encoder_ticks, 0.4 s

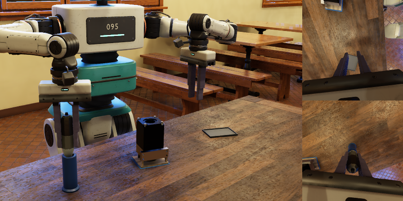R joints 95 54 -94 87 -87 90 -122, 510 -333 900, 0 0 -100, -42 -91 0, 30. L joints 84 49 -74 116 -88 102 -18, 401 200 927, 0 0 -100, -100 -9 0, 30. Torso joints 316. Base. Camera 1441 -697 1311, -79 54 -29, 56 83 2
3128,2662,980,3040,1056,3076,658,30,2999,2603,1210,3369,1042,3212,1842,30,316,0,0,2048

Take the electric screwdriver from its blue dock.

3221,2646,989,3015,1105,3162,653,0,3002,2602,1212,3369,1046,3215,1842,30,314,0,0,2048
